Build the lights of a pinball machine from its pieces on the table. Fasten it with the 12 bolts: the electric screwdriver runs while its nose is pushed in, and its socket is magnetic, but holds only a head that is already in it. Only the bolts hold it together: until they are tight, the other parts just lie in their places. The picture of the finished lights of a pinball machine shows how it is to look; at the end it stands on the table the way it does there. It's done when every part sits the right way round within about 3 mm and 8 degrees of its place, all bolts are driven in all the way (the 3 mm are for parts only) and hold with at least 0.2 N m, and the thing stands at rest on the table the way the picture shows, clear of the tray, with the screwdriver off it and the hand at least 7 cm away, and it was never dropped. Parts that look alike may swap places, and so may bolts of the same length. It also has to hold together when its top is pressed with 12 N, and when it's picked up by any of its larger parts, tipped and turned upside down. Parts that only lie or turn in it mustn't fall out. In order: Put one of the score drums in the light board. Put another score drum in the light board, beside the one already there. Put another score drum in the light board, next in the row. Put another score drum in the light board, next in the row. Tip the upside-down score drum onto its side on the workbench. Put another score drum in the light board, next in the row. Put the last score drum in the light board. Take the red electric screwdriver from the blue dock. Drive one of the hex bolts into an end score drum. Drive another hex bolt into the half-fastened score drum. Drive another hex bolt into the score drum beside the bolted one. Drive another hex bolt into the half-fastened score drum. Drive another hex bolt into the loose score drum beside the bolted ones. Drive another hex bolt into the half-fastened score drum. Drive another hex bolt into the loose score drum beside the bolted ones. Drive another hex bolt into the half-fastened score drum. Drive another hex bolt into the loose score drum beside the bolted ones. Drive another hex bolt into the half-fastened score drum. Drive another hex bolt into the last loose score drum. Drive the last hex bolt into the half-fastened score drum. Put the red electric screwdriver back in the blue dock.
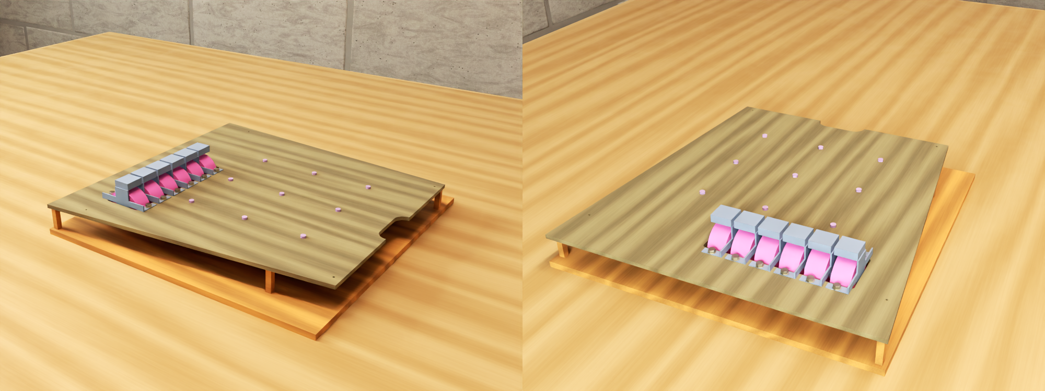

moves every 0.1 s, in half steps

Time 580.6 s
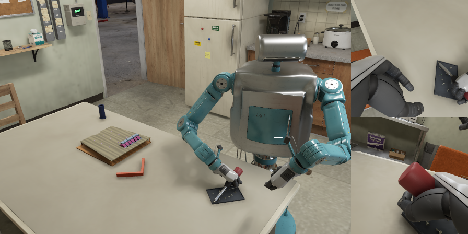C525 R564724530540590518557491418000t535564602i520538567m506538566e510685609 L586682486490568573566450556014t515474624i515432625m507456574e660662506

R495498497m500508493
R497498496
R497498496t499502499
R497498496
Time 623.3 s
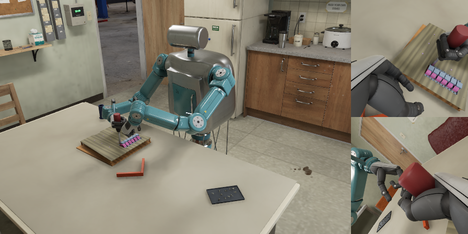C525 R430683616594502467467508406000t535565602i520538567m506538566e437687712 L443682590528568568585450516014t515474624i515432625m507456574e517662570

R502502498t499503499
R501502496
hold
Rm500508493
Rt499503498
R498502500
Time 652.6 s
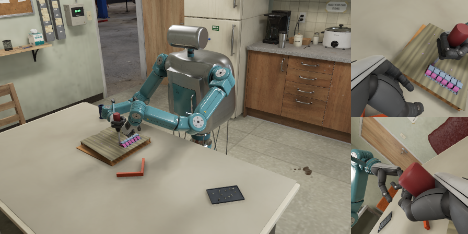C525 R430683616594502467467509406000t535565602i520538567m505538566e437687712 L443682590528568568585450516014t515474624i515432625m507456574e517662570

hold
hold
Rt500503499
hold
hold
Rm501508493
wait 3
Ri501509491
hold
Rt499503498
Rm500508492
hold
R500500502
hold
R500502500
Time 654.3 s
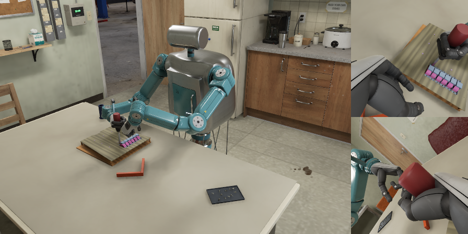C525 R430683616594502467467509406000t535565602i520539567m506538566e437687712 L443682590528568568585450516014t515474624i515432625m507456574e517662570

hold
R500502500
Rm500508492
Rt499503497
R502502500
hold
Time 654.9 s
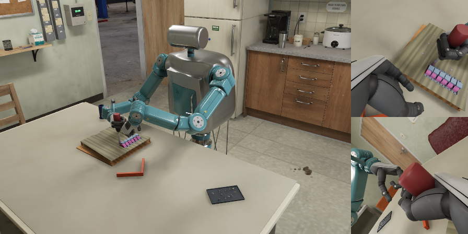C525 R430683616594502467467508406000t535566601i520539567m506538566e437687712 L443682590528568568585450516014t515474624i515432625m507456574e517662570

R500502500t499502498
Ri502508490
Rt499502499
hold
Rm499508493
Rt499502499
Ri501509490
hold
Rt499502499
Rm500508492
hold
hold
Rm501508493
hold
hold
R500502500
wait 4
Rt499502500m500508492
hold
hold
hold
Rt499503498
R502502500
R504502497
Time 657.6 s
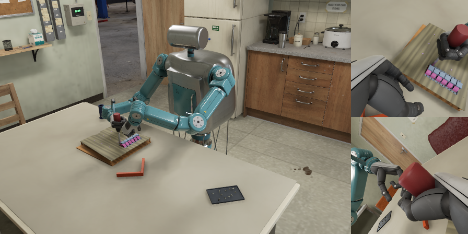C525 R430683616594503467467508406000t535565603i520538567m506538566e437687712 L443682590528568568585450516014t515474624i515432625m507456574e517662570

R506502497t499503497
hold
hold
hold
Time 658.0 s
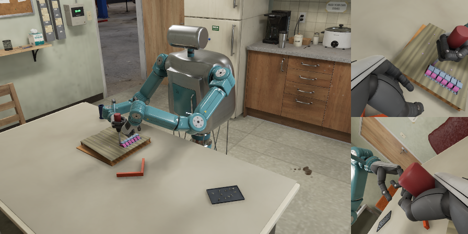C525 R431684616594503467467508406000t534565601i520538567m506538565e437687712 L443682590528568568585450516014t515474624i515432625m507456574e517662570

R500500498
R498500498
R498500500
R499500504
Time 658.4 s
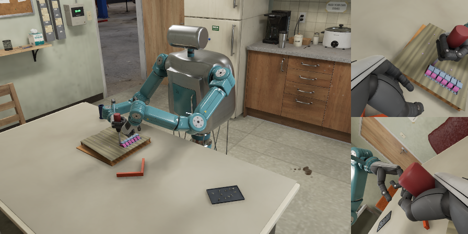C525 R430683616594503467467508406000t534565601i520538567m506538565e437687712 L443682590528568568585450516014t515474624i515432625m507456574e517662570

hold
hold
Ri501509491
hold
Rt500502499
hold
hold
hold
Rm500508493
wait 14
Rt499503499
Ri501508490
hold
R502500498
R500500498
